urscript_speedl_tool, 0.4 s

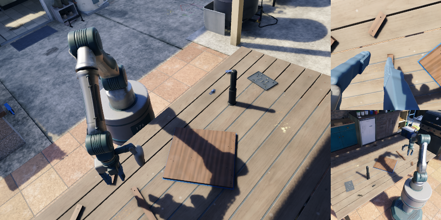R -322 889 490, 1 100 1, 97 -1 26, 40. Base. Camera 1770, -11 72 69, 99 15 0

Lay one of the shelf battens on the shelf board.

speedl(in_tool([-0.068, -0.213, 0.063, 0.00, 0.00, 0.50]), a=5)
rq_move(143)
set_base([0.000, 0.000, 0.000])
